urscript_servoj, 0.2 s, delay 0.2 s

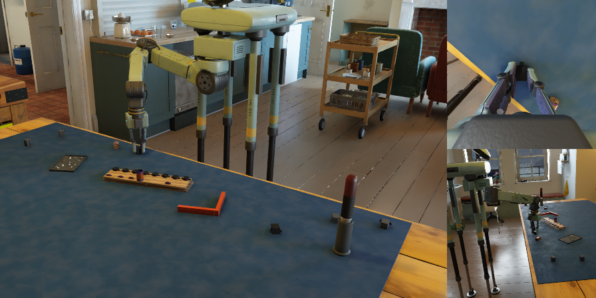R joints 91 106 -97 133 -83 74 168, 541 -154 29, -1 0 -100, 79 -62 0, 20. Torso joints 618. Base. Camera 1797 1035 707, -79 -49 -37, -53 85 2
servoj([1.5927, 1.8442, -1.6999, 2.3193, -1.4463, 1.2982, 2.9262])
rq_move(212)
set_torso([0.618])
set_base([0.000, 0.000, 0.0000])

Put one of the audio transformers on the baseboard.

servoj([1.6061, 1.8694, -1.6473, 2.3173, -1.3919, 1.3202, 2.9072])
rq_move(231)
